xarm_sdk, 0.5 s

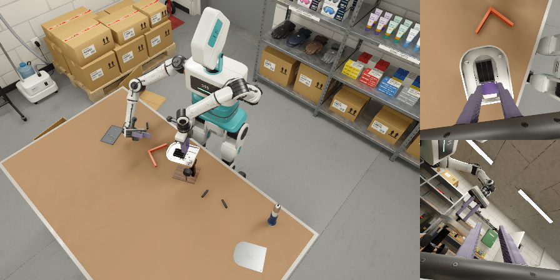R 467 -207 220, 17 82 54, 76 -46 45, 42. L 428 53 254, -1 -1 -100, -98 -22 1, 37. Base. Camera 1198 712 1615, -52 -33 -79, -54 84 0
right.set_servo_cartesian([467.4, -207.5, 220.2, 39.7, -45.0, -151.5])
right.set_gripper_position(279)
left.set_servo_cartesian([427.8, 53.2, 254.1, 179.4, -0.7, -77.3])
left.set_gripper_position(244)
base.move(0.0, 0.0, 0.0)

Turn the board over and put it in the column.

right.set_servo_cartesian([467.5, -207.5, 220.1, 39.6, -45.0, -151.5])
left.set_servo_cartesian([426.6, 54.7, 246.8, 180.1, 0.0, -75.2])
left.set_gripper_position(182)
